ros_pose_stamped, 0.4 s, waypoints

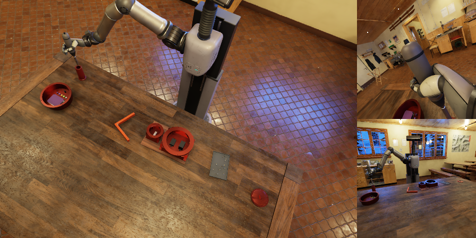R 386 -643 254, 97 0 -22, -1 -100 0, 0, tips 14 40 101, 17 47 104, 3 48 104, -10 44 102. Base. Camera 975 259 1168, -50 -17 -85, -47 88 10
pose: {position: {x: 0.3864, y: -0.6432, z: 0.2540}, orientation: {x: 0.782, y: -0.004, z: 0.623, w: 0.000}}
gripper: {position: 0.0000}
thumb: {thumb_x: 0.0138, thumb_y: 0.0397, thumb_z: 0.1012}
index: {index_x: 0.0173, index_y: 0.0466, index_z: 0.1042}
middle: {middle_x: 0.0032, middle_y: 0.0475, middle_z: 0.1040}
ring: {ring_x: -0.0103, ring_y: 0.0440, ring_z: 0.1018}
base: {forward: 0.0000, left: 0.0000, turn_left: 0.000}

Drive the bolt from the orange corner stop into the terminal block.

pose: {position: {x: 0.3875, y: -0.6383, z: 0.2569}, orientation: {x: 0.785, y: 0.001, z: 0.620, w: -0.001}}
thumb: {thumb_x: 0.0194, thumb_y: 0.0452, thumb_z: 0.0995}
index: {index_x: 0.0170, index_y: 0.0388, index_z: 0.1007}
middle: {middle_x: 0.0033, middle_y: 0.0474, middle_z: 0.1040}
ring: {ring_x: -0.0102, ring_y: 0.0431, ring_z: 0.1015}
base: {forward: 0.0000, left: -0.0001, turn_left: 0.000}
